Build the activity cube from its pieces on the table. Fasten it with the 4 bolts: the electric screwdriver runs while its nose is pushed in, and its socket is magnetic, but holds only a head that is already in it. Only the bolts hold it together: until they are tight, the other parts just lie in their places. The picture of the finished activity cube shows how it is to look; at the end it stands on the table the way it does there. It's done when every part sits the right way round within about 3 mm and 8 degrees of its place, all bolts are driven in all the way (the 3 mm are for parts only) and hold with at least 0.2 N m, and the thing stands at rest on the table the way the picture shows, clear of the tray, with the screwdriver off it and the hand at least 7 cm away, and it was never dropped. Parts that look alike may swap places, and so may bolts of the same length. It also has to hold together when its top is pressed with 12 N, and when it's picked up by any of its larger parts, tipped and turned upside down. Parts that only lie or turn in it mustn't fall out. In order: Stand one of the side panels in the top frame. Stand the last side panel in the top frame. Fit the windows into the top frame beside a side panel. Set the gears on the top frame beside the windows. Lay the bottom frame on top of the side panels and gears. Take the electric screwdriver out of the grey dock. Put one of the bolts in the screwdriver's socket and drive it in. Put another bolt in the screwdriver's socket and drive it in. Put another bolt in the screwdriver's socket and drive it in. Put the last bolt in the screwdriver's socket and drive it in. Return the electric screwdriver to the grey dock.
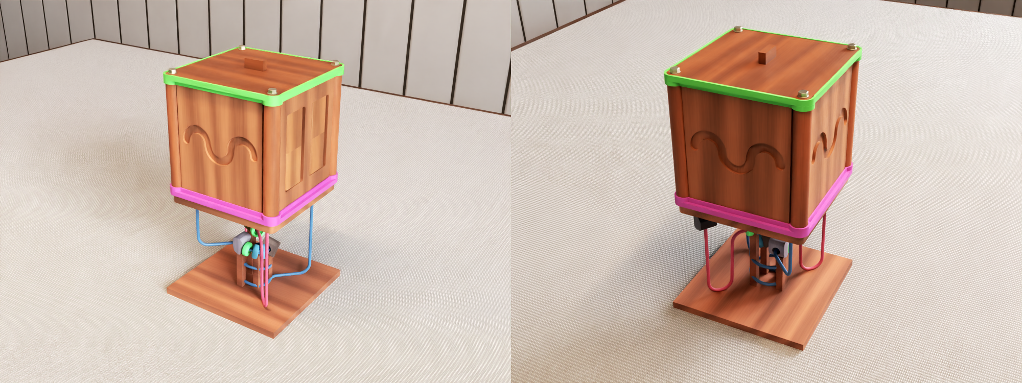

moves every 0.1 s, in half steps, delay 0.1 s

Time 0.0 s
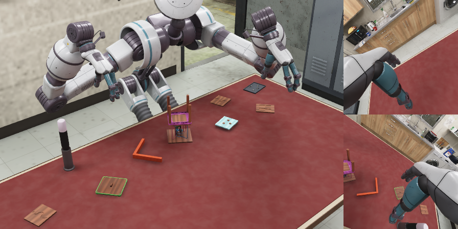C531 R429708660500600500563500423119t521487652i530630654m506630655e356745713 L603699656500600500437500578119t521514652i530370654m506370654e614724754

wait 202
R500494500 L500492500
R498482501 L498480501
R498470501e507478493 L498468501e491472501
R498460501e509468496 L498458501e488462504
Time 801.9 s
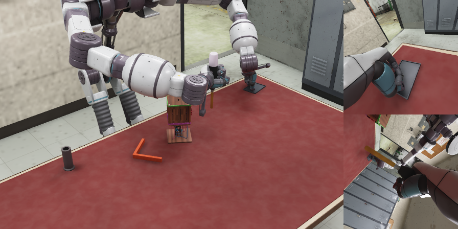C531 R555683643591504542458501591000t548580626i530549582m508548582e418656640 L607789812517598504508502400000t524450633i528433636m509446593e577676873

Lt501492496i501509495m500501496
Rm501508490
Lm500500496
Ri501504485 Lm500500496
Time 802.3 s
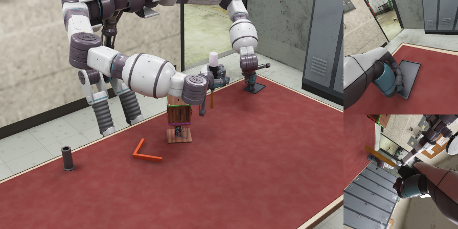C531 R555683643591504542458501591000t548580626i530549582m508548582e418656640 L607789812517598503508502400000t524450633i528435635m509446589e577676873

Lm500500496
Rm500508490 Lm500500496
Lm500500496
Lm500500496
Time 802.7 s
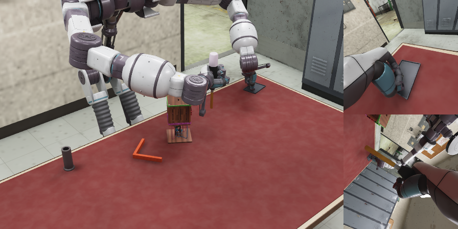C531 R555683643591504542458501591000t548580626i530549582m508548582e418656640 L607789812517598503508502400000t524450633i528435635m509446584e577676873

Lm500500497
Rm499508490 Lm500499497
hold
Lm500498499
hold
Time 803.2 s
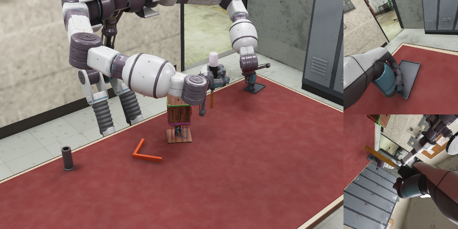C531 R555683643591504542458501591000t548580626i530549582m507548582e418656640 L607789812517598503508502400000t524450633i528435635m509444579e577676873

Rt495516486
Le484536516
hold
L500500503
L501498502t501494497i501506497
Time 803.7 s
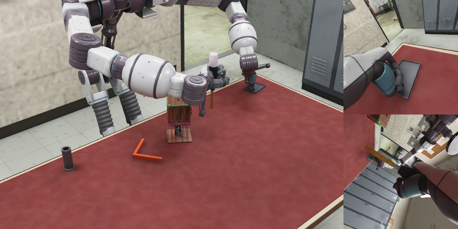C531 R555683643591504542458501591000t548580625i530549582m507548582e418657640 L607789812517599504508502400000t524450633i528435635m509444579e576680875

Rt496516487 L501494502m500501501
L500490500
L497486500t501493496
L494482499i501507496
